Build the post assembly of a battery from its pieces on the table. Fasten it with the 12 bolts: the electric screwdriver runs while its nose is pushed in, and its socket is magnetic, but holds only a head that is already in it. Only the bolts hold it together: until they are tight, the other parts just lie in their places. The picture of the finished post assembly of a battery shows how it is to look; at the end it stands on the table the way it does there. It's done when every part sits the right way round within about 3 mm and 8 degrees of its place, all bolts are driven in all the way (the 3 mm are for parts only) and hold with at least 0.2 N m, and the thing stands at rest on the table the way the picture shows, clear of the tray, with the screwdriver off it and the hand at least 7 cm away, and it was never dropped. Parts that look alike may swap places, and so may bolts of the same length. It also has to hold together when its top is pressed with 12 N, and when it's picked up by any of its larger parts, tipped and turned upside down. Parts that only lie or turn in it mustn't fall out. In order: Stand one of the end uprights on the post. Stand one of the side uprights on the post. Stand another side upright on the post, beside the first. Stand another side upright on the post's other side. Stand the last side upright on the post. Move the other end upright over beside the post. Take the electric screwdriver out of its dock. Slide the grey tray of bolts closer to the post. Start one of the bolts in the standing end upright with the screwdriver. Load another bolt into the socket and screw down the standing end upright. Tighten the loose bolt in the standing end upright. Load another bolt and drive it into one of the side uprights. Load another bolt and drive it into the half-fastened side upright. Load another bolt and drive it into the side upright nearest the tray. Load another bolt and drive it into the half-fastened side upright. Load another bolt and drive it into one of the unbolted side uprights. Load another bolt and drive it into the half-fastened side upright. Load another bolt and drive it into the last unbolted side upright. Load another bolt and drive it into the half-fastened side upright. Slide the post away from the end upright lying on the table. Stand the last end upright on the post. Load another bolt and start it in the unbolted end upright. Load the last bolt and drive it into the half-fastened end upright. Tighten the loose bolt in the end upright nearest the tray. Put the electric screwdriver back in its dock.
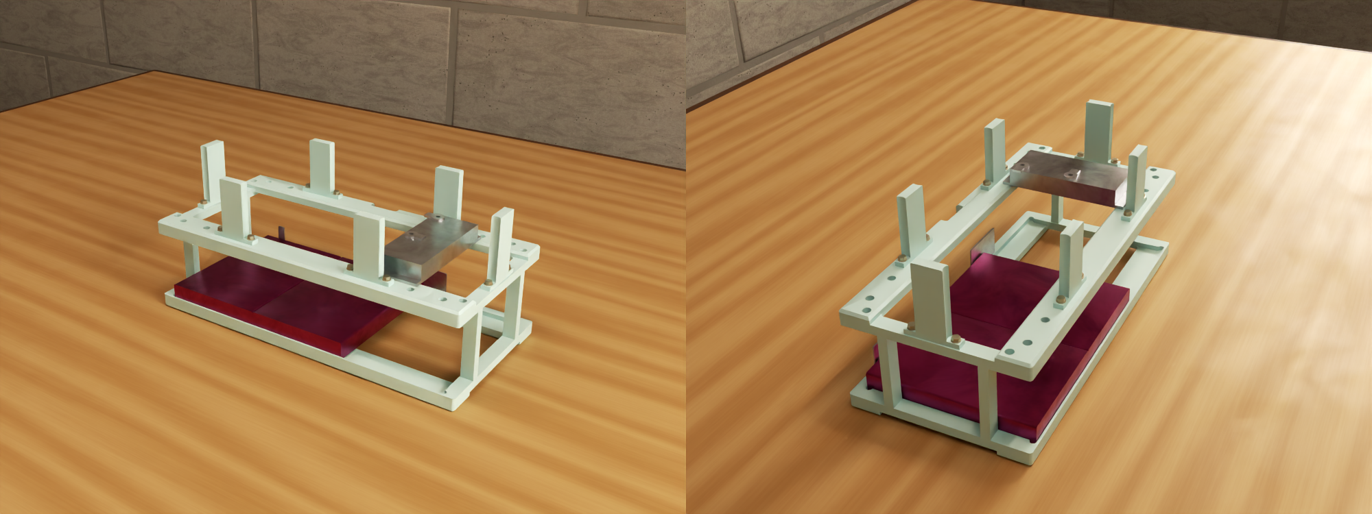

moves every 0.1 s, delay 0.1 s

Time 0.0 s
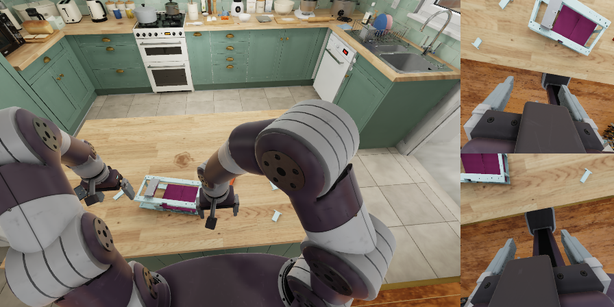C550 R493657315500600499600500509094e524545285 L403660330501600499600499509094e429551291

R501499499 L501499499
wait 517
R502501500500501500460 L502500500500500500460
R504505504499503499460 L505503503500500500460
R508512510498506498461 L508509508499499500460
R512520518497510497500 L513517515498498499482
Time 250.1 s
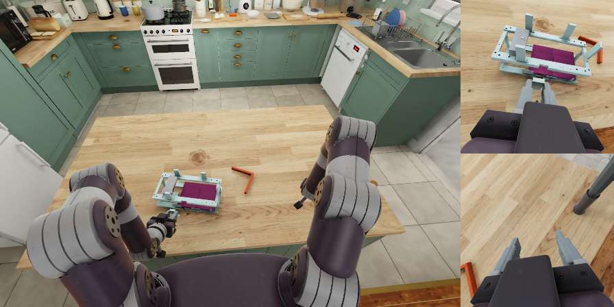C550 R597698363541577549577500436074e568585329 L441703334509564576599500488022e424599305

B500461500
B500467500
B500474500
B500481500
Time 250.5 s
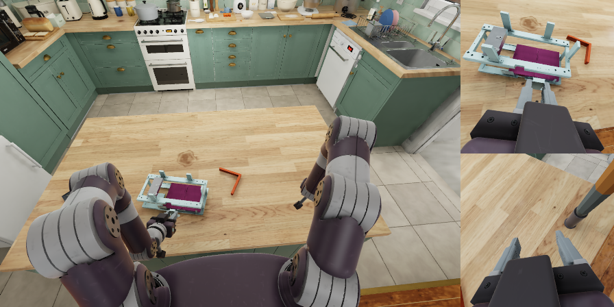C550 R596698363541577549577500436074e569584329 L440703334509564576599500488022e425600305

B500488500
B500494500
hold
hold
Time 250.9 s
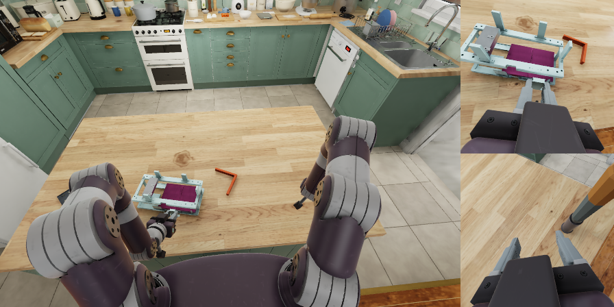C550 R596698363541577549577500436074e570584329 L440703334509564576599500488022e427600305

hold
hold
hold
hold
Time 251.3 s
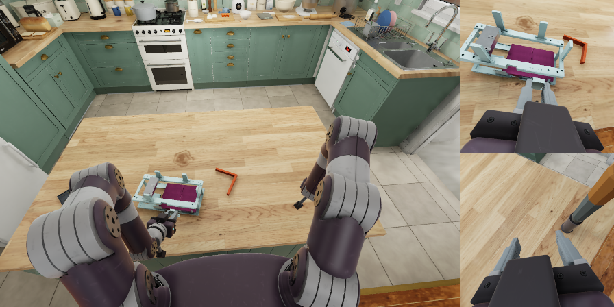C550 R597698363541577549577500436074e571585329 L441703334509564576599500488022e428599305

hold
hold
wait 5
R500498497 L500499502
R502495493 L500499508
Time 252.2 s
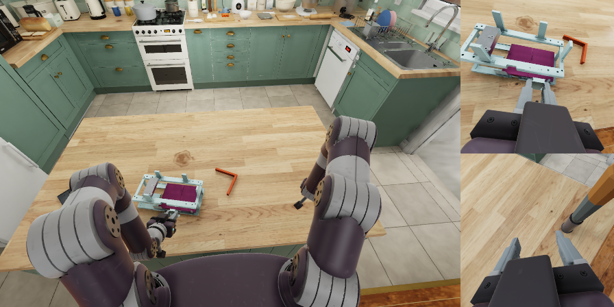C550 R597698363541577549577500436074e571585329 L441703334509564576599500488022e428599305

R504490486499500501500 L501500517
R508485477498501502500 L501499528
R511481470498501502500 L501499530
R512477466498502502500 L501498522
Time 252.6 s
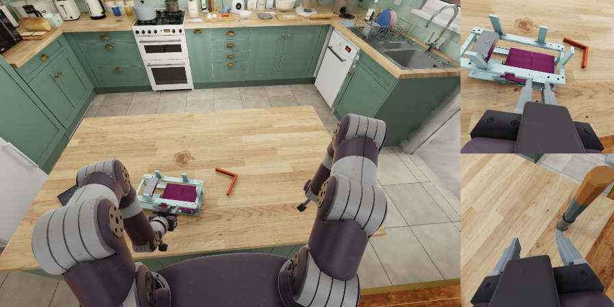C550 R599694357540578548577500436074e574580326 L441704342509564576599500488022e431599308

R514479465498503501500 L500498512500500500497
R520485467499504501500
R526492472500505500500 L500499501
R531500480501504499500
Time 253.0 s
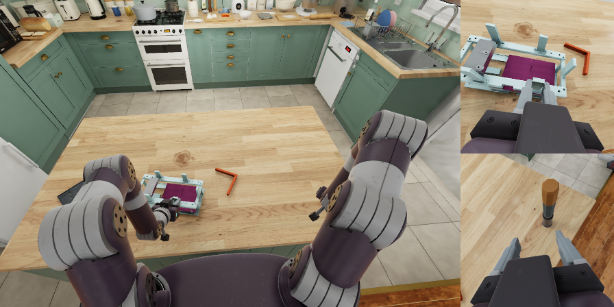C550 R605686343540580545574500433074e581571315 L441703349510564576599500488022e434597310

R528508495501501499500 L500499500
R520513513502497498500
R511513522502494497500
R505510517501495498500
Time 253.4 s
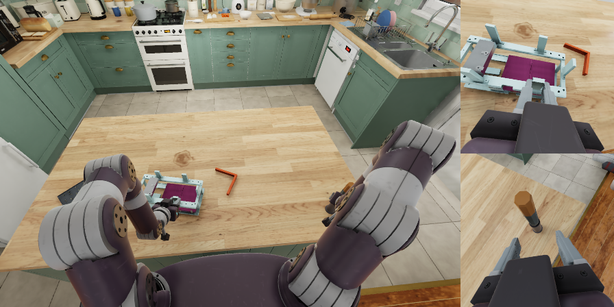C550 R616689342541579546574501432074e590575312 L441703349509564576599500488022e433597311

R501505509501497499500
R500501503
hold
hold
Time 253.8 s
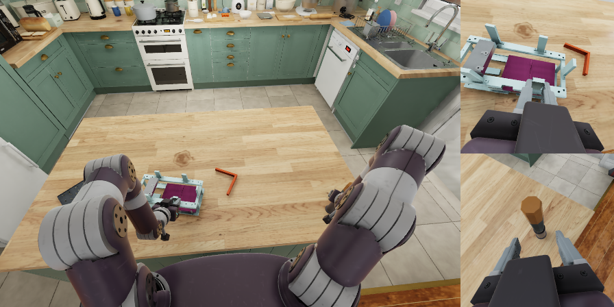C550 R618692347541577549577500436074e591579314 L441703349509564576599500488022e434597310

hold
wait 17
L499501499
L499503499499500500500
L499503499
